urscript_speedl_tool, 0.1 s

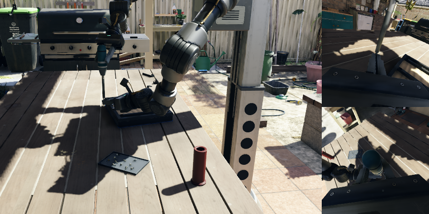R -234 251 1247, -26 64 -72, -94 0 33, 36. L -226 431 1242, -85 21 48, 50 0 87, 2. Base. Camera 543, 1 34 94, 100 -2 0

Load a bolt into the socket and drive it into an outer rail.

speedl(in_tool([-0.013, -0.007, 0.003, 0.00, 0.00, 0.00]), a=5) # right
rq_move(254) # right
speedl(in_tool([0.000, 0.000, 0.000, 0.00, 0.00, 0.00]), a=5) # left
rq_move(244) # left
set_base([0.000, 0.000, 0.00])
